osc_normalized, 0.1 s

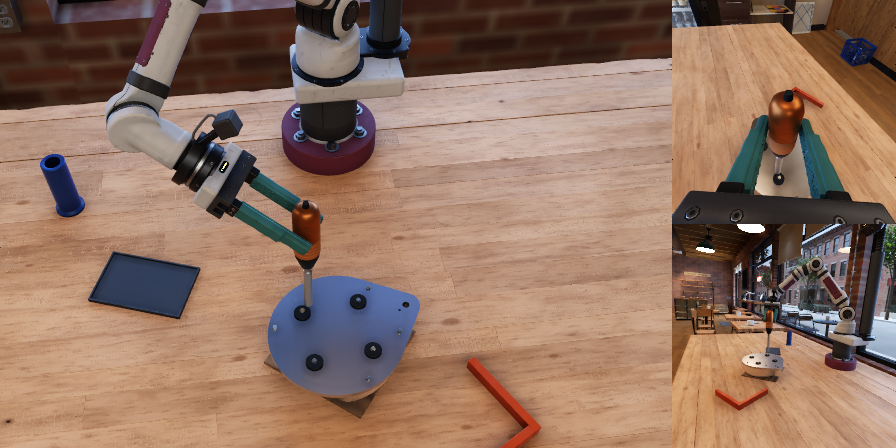R 405 -75 245, 37 78 -50, 91 -43 1, 35. Camera 985 -111 954, -64 8 -77, 12 99 0

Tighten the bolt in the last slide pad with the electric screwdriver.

[-0.002, 0.002, 0.003, 0.000, 0.000, 0.000, 0.36]
